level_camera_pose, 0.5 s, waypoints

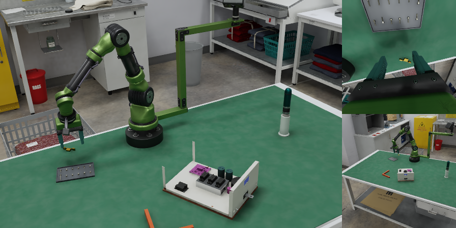R -441 817 1364, -7 98 20, -95 0 -32, 70. Camera 905, -2 46 89, 100 4 0
R390704591493598520405500468070

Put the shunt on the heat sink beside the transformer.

R377712608505598522403500524070
